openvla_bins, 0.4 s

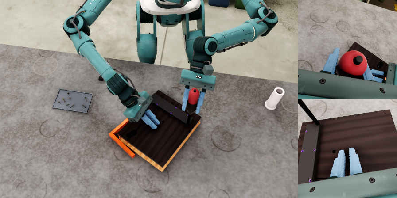R 21 93 1131, 62 68 38, -50 72 -48, 11. L 138 32 995, -21 97 10, -97 -22 8, 35. Base. Camera 1830, 0 -54 -84

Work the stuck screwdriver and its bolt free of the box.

128 128 128 128 128 128 25 128 128 128 128 128 128 24 128 128 128
